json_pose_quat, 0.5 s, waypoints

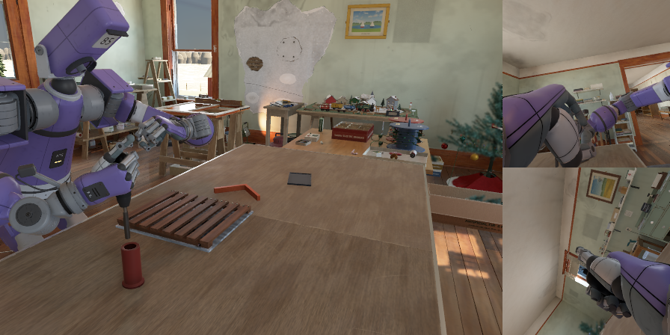R 577 -201 1049, -5 93 35, 99 -1 16, 0, tips 67 95 80, 21 35 76, 5 29 62, -11 26 57. L 430 -39 1013, -35 -77 -53, -26 63 -73, 3, tips 18 -34 106, 18 -60 108, 6 -43 73, -10 -40 66. Base. Camera 1100 -747 1237, -40 87 -29, 90 43 2
{"right": {"position": [0.577, -0.201, 1.049], "rotation": [0.545, -0.354, -0.444, -0.617], "gripper": 0.000, "thumb": [0.067, 0.095, 0.080], "index": [0.021, 0.035, 0.076], "middle": [0.005, 0.029, 0.062], "ring": [-0.011, 0.026, 0.057]}, "left": {"position": [0.430, -0.039, 1.013], "rotation": [0.221, 0.039, -0.875, 0.429], "gripper": 0.003, "thumb": [0.018, -0.034, 0.106], "index": [0.018, -0.060, 0.108], "middle": [0.006, -0.043, 0.073], "ring": [-0.010, -0.040, 0.066]}, "base": [0.000, 0.000, 0.000]}

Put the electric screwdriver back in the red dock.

{"right": {"position": [0.581, -0.198, 0.999], "rotation": [0.543, -0.359, -0.449, -0.613], "thumb": [0.064, 0.096, 0.079], "index": [0.021, 0.034, 0.073], "middle": [0.005, 0.030, 0.060], "ring": [-0.012, 0.029, 0.055]}, "left": {"middle": [0.006, -0.043, 0.074]}}
